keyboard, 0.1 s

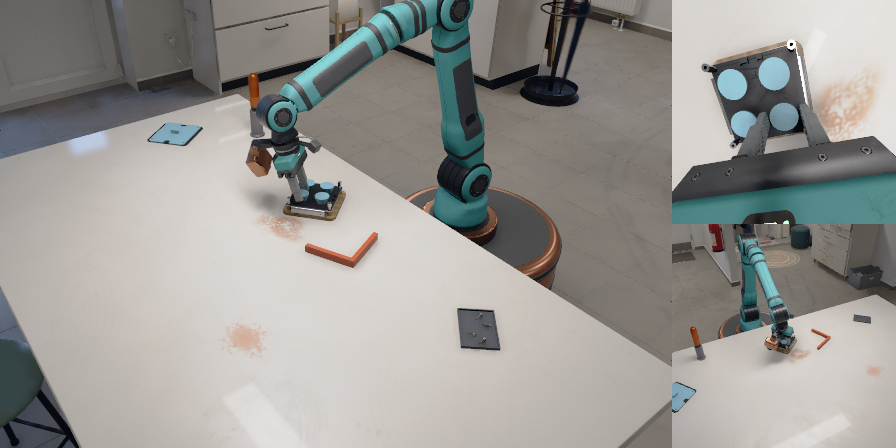R -90 880 1432, 25 97 -6, -24 0 -97, 44. Base. Camera 1691, 0 57 82, 100 0 0

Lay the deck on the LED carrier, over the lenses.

> a1 r6 w1
